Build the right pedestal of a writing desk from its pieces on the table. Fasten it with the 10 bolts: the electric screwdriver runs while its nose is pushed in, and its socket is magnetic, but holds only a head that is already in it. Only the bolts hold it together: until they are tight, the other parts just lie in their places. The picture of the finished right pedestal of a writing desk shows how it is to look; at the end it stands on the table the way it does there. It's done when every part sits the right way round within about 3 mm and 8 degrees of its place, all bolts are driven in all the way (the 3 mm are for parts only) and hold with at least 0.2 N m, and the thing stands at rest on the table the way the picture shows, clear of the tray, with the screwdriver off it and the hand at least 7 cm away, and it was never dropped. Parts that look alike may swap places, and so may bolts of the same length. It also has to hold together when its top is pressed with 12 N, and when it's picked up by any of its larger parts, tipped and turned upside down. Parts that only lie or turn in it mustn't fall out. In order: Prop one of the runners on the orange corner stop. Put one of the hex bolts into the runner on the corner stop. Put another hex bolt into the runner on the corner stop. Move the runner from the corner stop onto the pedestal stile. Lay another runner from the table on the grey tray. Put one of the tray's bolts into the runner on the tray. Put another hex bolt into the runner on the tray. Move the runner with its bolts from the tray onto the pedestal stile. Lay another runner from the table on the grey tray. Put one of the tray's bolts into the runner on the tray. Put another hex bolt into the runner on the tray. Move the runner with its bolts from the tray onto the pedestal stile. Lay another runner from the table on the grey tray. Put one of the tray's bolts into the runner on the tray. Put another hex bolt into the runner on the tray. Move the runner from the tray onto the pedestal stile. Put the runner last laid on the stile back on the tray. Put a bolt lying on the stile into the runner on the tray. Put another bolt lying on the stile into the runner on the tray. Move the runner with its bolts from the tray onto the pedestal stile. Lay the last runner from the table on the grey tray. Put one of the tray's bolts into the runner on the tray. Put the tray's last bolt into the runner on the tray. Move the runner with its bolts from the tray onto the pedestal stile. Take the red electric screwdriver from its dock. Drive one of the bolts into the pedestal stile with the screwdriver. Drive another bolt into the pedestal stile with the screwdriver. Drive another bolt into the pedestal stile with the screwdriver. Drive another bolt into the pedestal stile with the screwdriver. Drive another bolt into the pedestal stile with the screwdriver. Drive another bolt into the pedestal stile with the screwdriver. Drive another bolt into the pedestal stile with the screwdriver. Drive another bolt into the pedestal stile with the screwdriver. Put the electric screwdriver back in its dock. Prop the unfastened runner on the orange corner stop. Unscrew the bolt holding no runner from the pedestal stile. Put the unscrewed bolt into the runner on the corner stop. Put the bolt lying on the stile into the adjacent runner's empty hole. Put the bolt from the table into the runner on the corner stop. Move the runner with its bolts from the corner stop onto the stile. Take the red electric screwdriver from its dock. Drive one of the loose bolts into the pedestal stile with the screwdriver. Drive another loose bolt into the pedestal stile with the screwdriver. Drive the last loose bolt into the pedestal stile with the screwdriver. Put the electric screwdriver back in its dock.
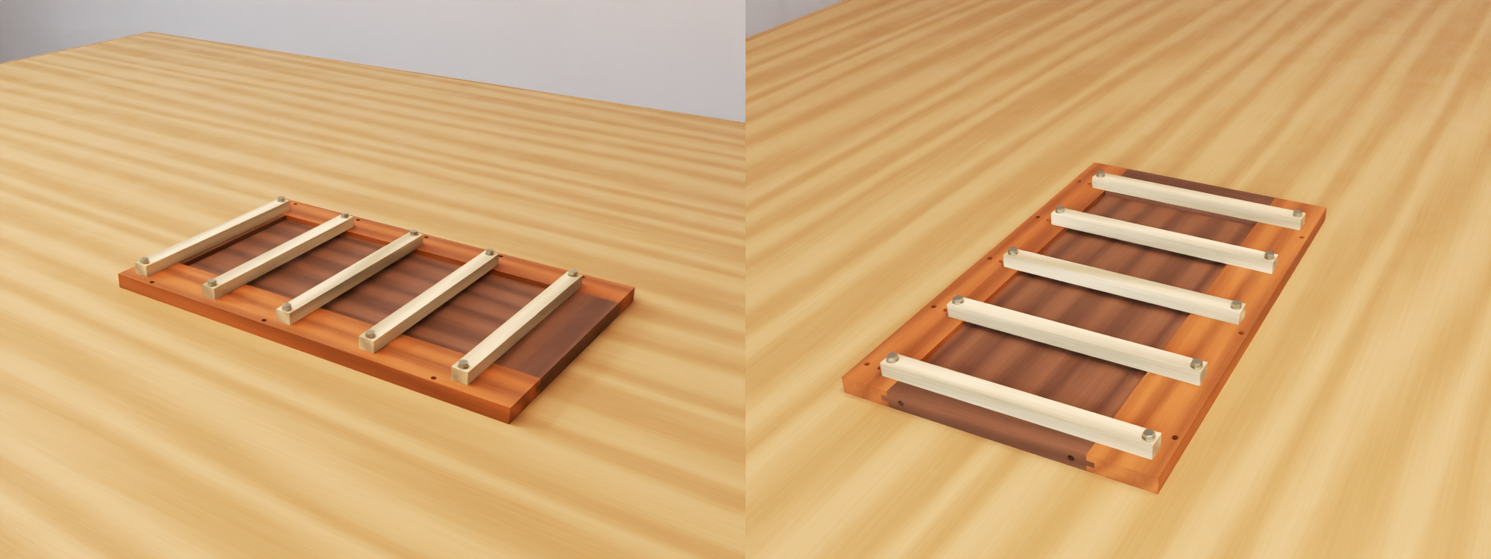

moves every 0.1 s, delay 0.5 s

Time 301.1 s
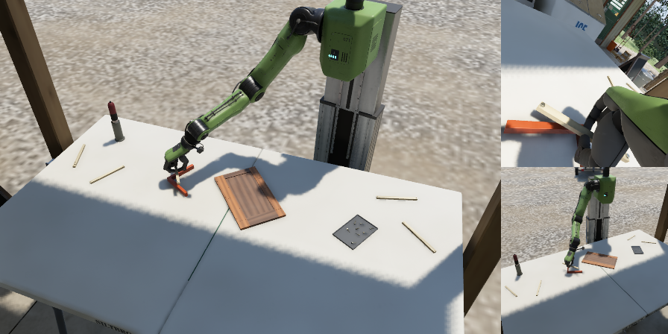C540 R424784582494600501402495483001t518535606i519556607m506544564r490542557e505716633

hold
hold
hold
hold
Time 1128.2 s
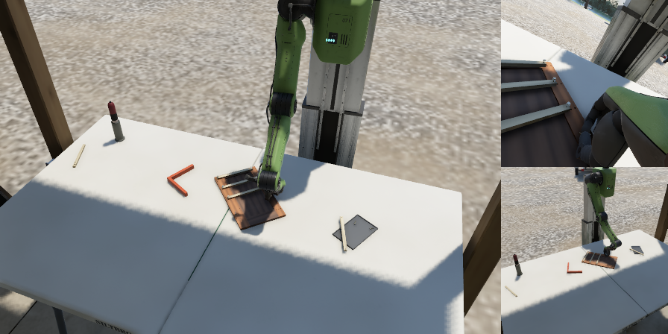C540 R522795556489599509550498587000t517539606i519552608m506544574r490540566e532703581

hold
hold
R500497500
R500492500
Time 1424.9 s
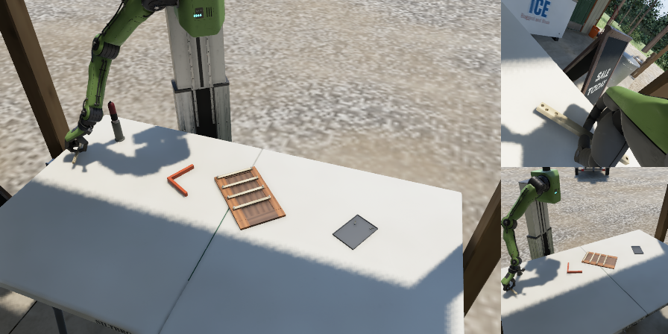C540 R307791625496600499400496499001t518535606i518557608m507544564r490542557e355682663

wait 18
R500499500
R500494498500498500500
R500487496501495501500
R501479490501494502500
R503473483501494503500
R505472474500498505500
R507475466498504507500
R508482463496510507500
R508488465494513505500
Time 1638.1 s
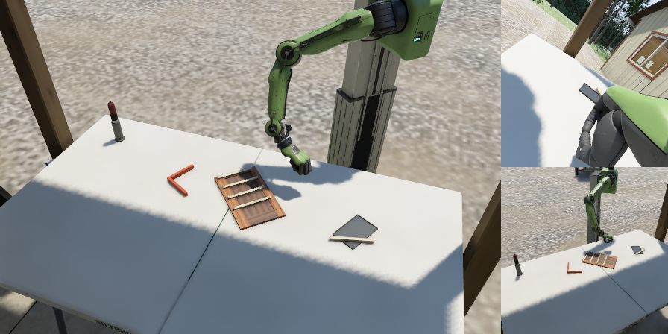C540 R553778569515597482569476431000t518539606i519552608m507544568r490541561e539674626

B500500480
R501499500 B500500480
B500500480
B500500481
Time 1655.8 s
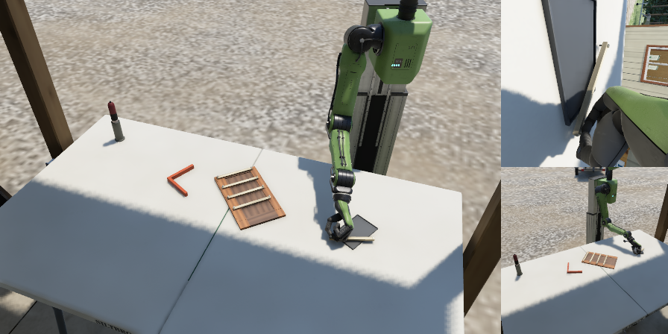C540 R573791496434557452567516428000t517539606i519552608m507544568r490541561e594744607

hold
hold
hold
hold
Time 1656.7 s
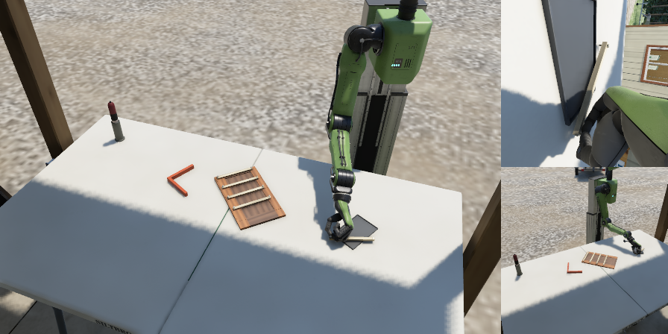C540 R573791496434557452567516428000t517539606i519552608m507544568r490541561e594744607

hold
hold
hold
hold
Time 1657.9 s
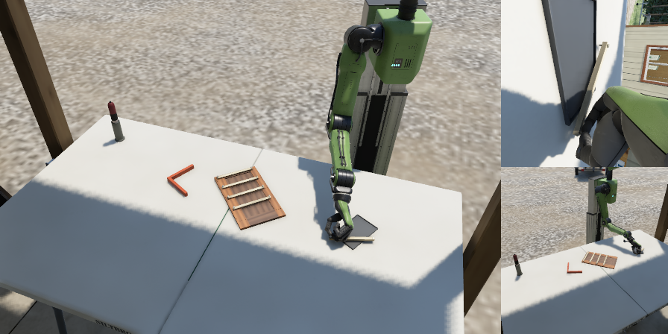C540 R573791496434557452567516428000t518539606i519552608m507544568r490541561e594744607

R501499501
hold
R500501500
hold
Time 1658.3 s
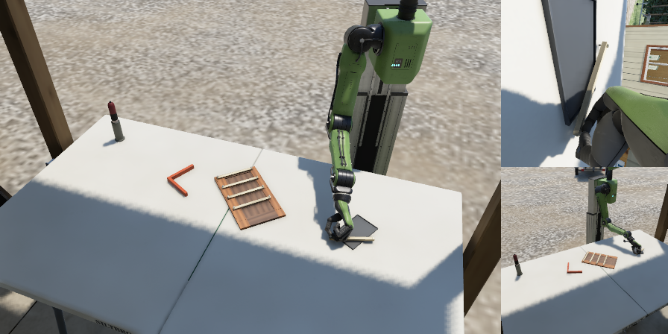C540 R573791496434557452567516428000t518539606i519552608m507544568r490541561e593744607

hold
R500500499
R501500499
hold
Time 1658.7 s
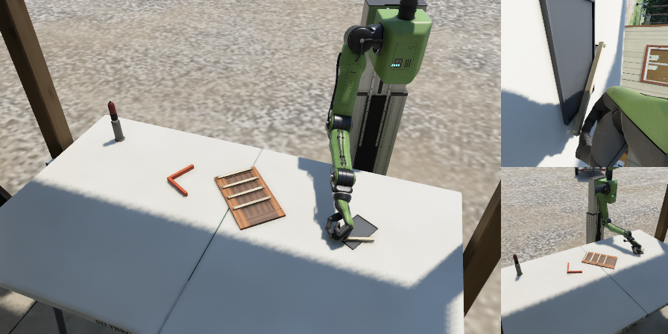C540 R573791496434557452567516428000t518539606i519552608m507544568r490541561e594744607

R500501500t500502499
hold
hold
hold
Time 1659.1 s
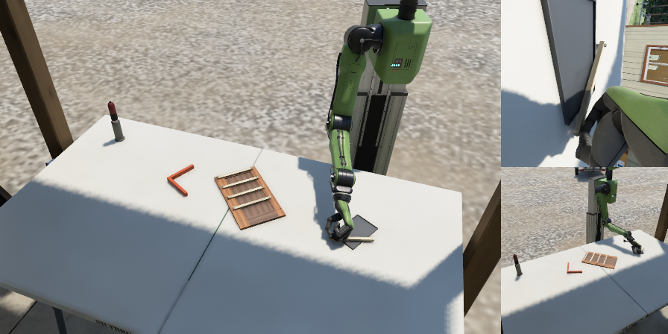C540 R573791496434557452567516428000t518539606i519552608m507544568r490541561e594744607

hold
hold
hold
hold
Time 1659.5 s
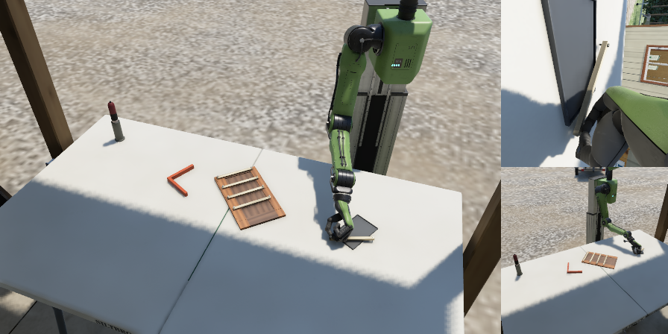C540 R573791496434557452567516428000t518539606i519552608m507544568r490541561e594744607

hold
hold
hold
hold
hold
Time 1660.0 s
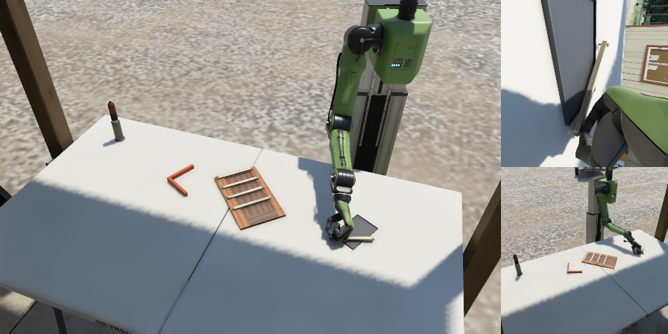C540 R573791496434557452567516428000t518539606i519552608m507544568r490541561e594744607

hold
hold
hold
hold
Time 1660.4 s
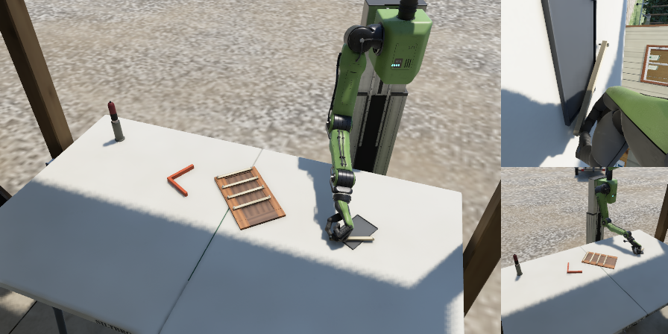C540 R573791496434557452567516428000t518539606i519552608m507544568r490541561e594744607

hold
hold
hold
hold
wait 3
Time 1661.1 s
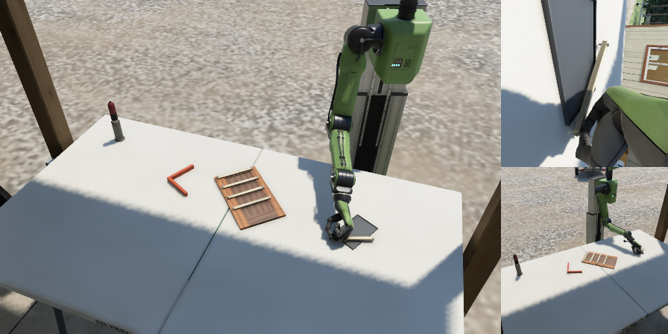C540 R573791496434557452567516428000t518539606i519552608m507544568r490541561e594744607

hold
R500500500498499501500
R500500500495499501500
R500500501494498502500
R500500501493498502500
R501499501493498502500
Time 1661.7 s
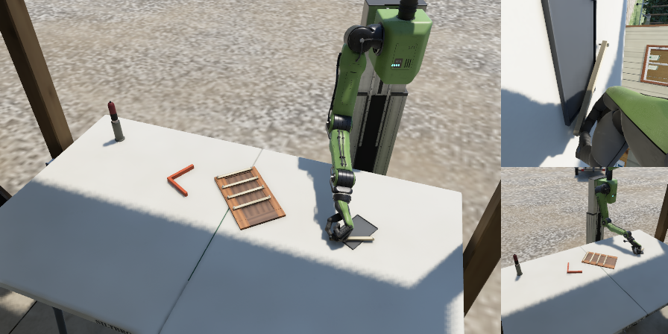C540 R573791496434557452567516428000t518539606i519552608m507544568r490541561e594744607

R501500502493498502500
R500500502493498502500
R500501501493498502500
R500501501493498502500
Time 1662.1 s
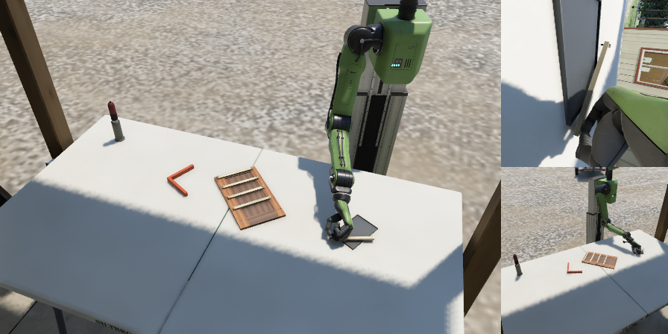C540 R573791496434551445569512428000t518539606i519552608m507544568r490541561e593745609

R500500501494498502500
R500499501494498502500
R500500501495499501500
hold
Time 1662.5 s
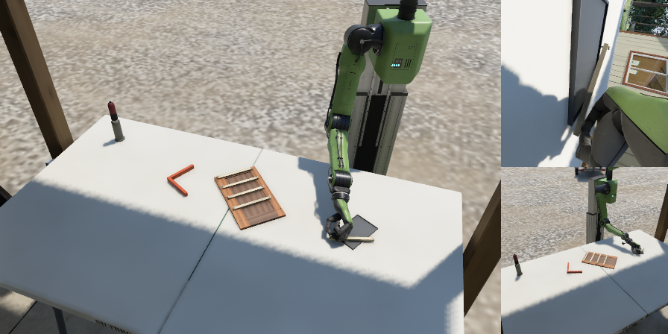C540 R573791496434544439570507429000t518539606i519552608m507544568r490541561e593746612

hold
hold
hold
hold
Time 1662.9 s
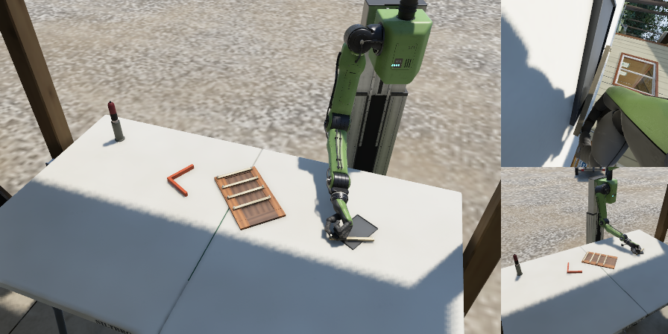C540 R573790497435536433572502431000t518539606i519552608m507544568r490541561e593747614

hold
hold
Rt499501500
hold
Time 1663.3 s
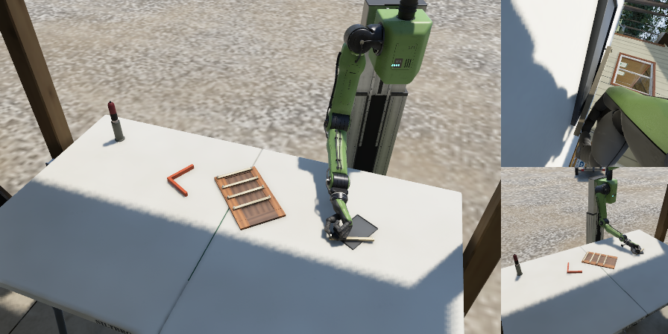C540 R573790497435536433572502431000t518539606i519552608m507544568r490541561e593747614

hold
hold
hold
hold
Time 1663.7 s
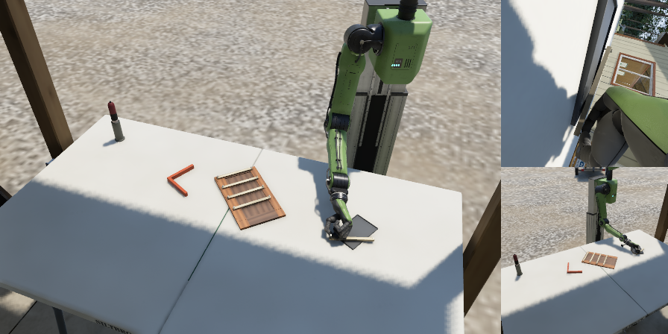C540 R573790497435536433572502431000t518539606i519552608m507544568r490541561e593747614

hold
hold
Rt500502499
hold
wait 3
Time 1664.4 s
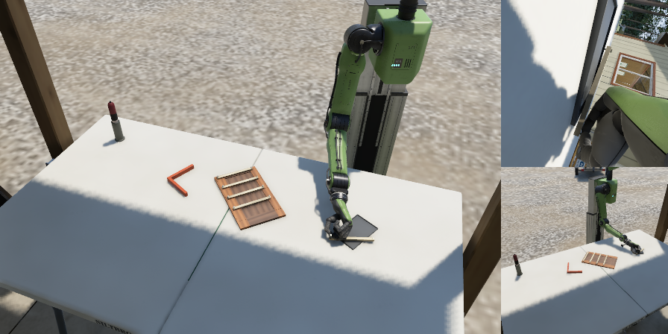C540 R573790497435536433572502431000t517539606i519552608m507544568r490541561e593747614

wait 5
R500501500
hold
hold
Rt500501500i500499500
Rt500501500i500499500
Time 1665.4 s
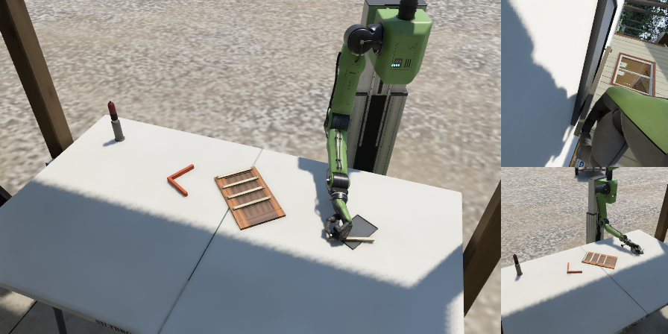C540 R573790497435536433572502431000t517539606i519552608m507544568r490541561e593747614

Rt500498500i500502500
Rt500497500i500503500
hold
Rt500501500
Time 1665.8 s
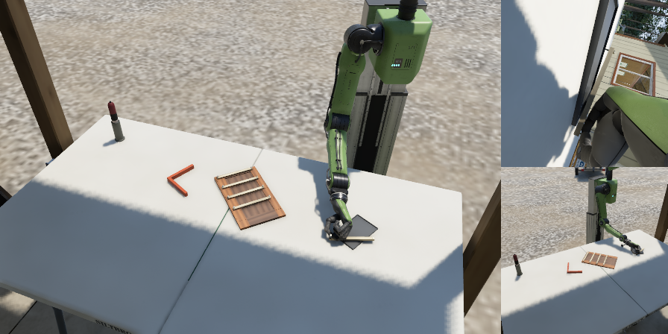C540 R573791497435536433572502431000t517539606i519552608m507544568r490541561e593747614

Rt500501500
hold
hold
R501500501
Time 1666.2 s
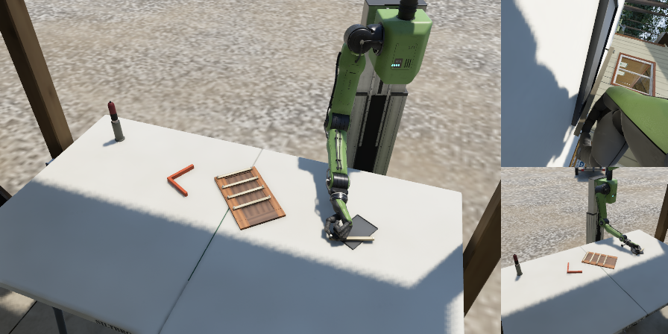C540 R573791497435536433572502431000t517537606i519554608m507544568r490541561e593747614

hold
R501500501
Rt500498500i500502500
R500500501
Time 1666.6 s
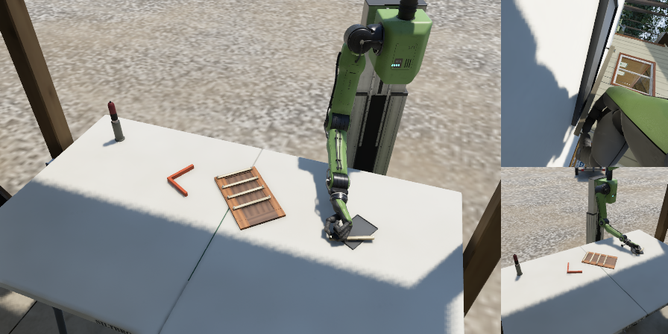C540 R573791497435536433572502431000t517538606i519555608m507544568r490541561e593747614

hold
hold
hold
hold
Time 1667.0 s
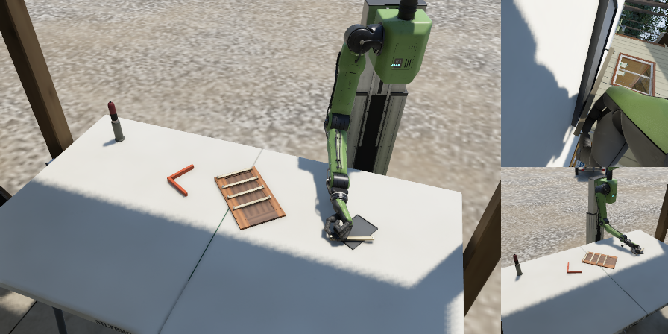C540 R573791497435536433572502431000t517538606i519555608m507544568r490541561e593747614

Rt500498500i499504500m500500502r500500502
R500499501m500500504r500499503
R501497502m499500505r500499504
R502494504
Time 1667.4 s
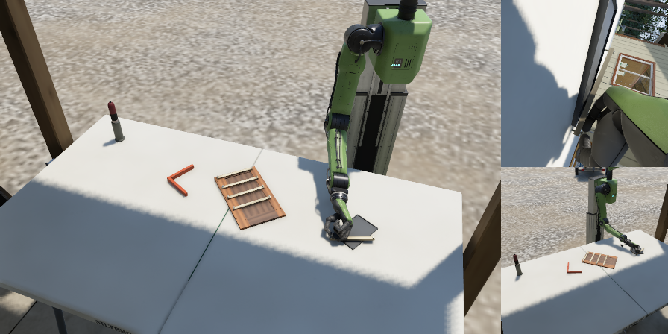C540 R573791497435536433572502431000t517536606i519556608m507544568r490541561e593747615

R503489506r500500502
R503483506m500500501
R502484505500500500500
R501491502
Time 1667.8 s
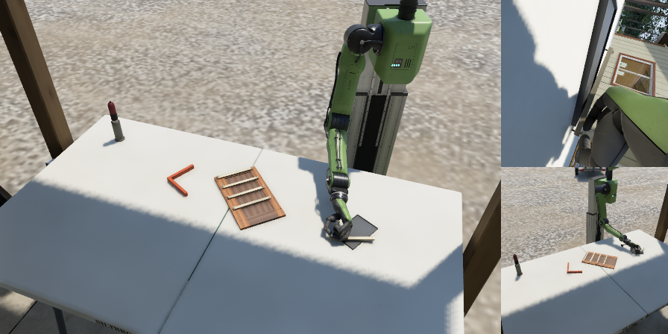C540 R573790497435536433572502431003t517534606i518560608m507544571r490541563e593747615

hold
hold
hold
hold
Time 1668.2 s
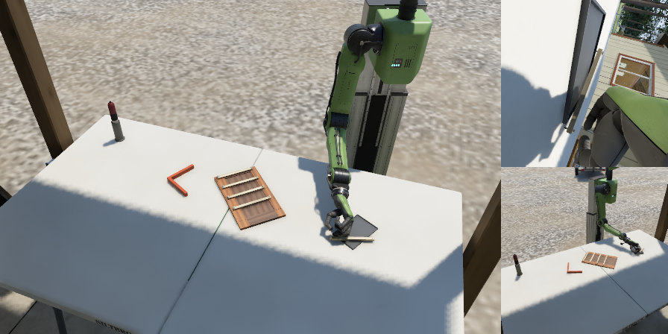C540 R575785500435536433572502431004t517534606i518561608m506544573r490540566e593748620

hold
hold
hold
hold
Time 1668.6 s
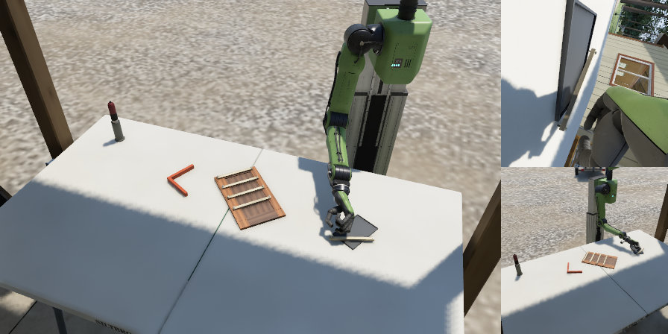C540 R575784500435536433572502431004t517534606i518561608m506544574r490540566e593748620

hold
hold
hold
hold
hold
R500500500
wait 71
R502499499500500499500t501499500i500501499
R507498495499501496500
R513497491499501493500t500499500
R521496488500502489500
R527494485500503485500t500499500
R531494483500503483500
R533494482501503483500t500499500i499501500
R535493481501503482500
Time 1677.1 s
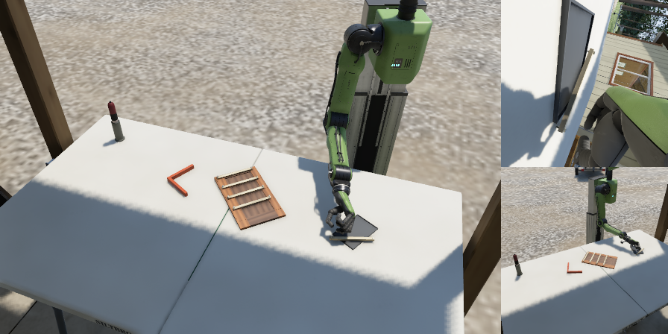C540 R577783499436538433572498431005t518533606i518561607m506544574r490540566e594748618

R536491481502503482500t500499500i500501500
R536491482503502483500
R535491482503502484500
R534491484503502484500
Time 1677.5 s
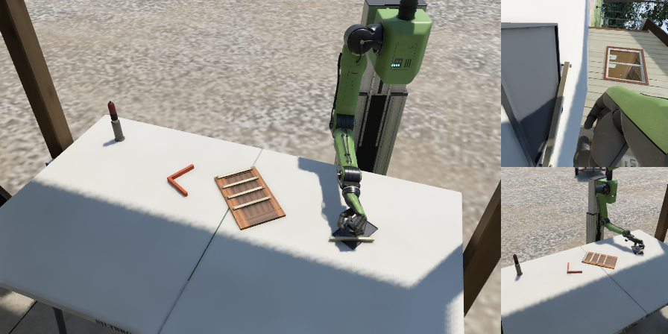C540 R589782492444552436567483428006t518532606i518562607m506544574r490540566e602747611

R530491487503501487500
R522493491503501491500
R513496494502501494500
R506498497
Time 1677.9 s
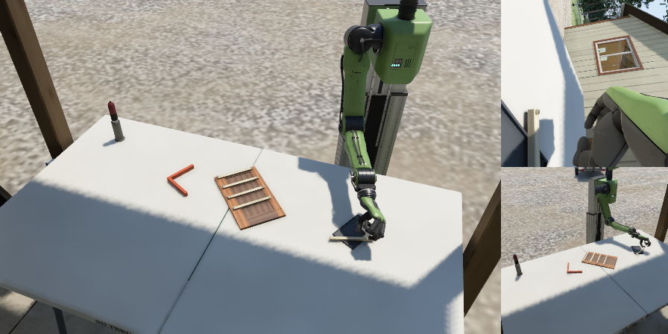C540 R604778484457567440558469424007t518531606i518563607m506544574r490540566e609743602

hold
hold
R500500500500500500500
hold
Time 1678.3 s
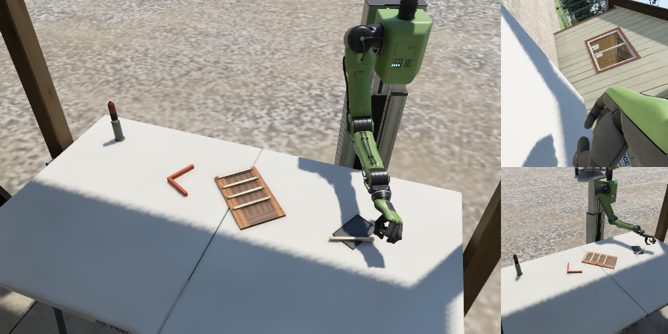C540 R615776479468577444550463422007t518531606i518563607m506544574r490540566e614740597

R498500500 B500500494
R489500502500502500500 B500500479
R474500506500504500500 B500500461
R462500510500506500500 B500500448
R464500512500506500500 B500500443
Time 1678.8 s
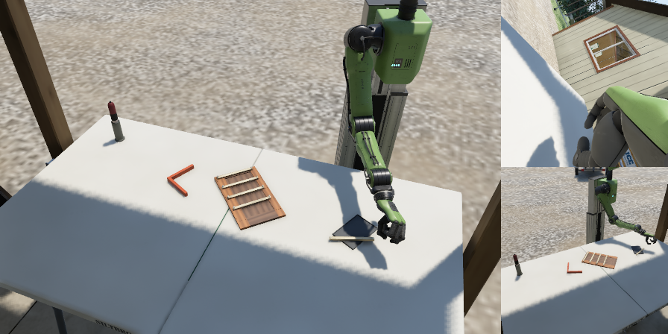C540 R616775479469577444549463421007t518531606i518563607m506544574r490540566e614740597

R478500509 B500500447
R496500502 B500500459
R515499492500498500500 B500500478
R531499484500495500500
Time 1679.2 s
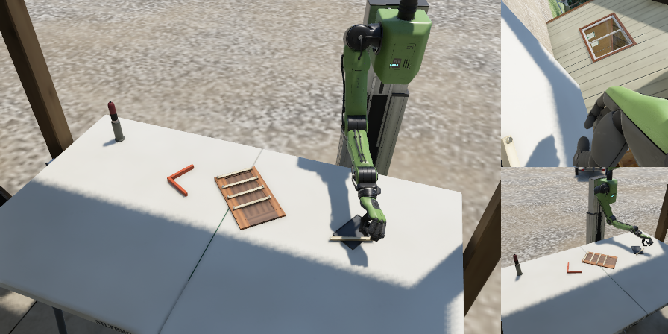C540 R589775486461577450537463415007t518531606i518563607m506544574r490540566e603741603

R535500482500494500500
R527501487500495501500
R515499493
hold
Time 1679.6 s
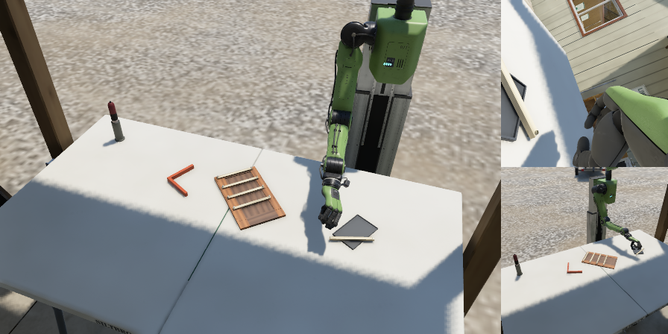C540 R565775497455577456524463410007t518531606i518563607m506544574r490540566e595742611

hold
hold
hold
hold
